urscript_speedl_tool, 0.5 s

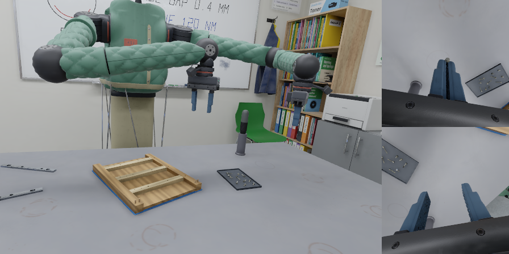R 50 133 874, 0 100 0, -93 0 38, 50. L 412 161 875, -1 100 1, -51 0 -86, 2. Camera 362, 2 23 97, 100 -7 0

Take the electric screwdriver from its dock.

speedl(in_tool([-0.193, -0.110, -0.058, 0.00, 0.01, -0.39]), a=5) # right
rq_move(133) # right
speedl(in_tool([0.000, 0.001, 0.000, 0.00, 0.00, 0.00]), a=5) # left
rq_move(255) # left
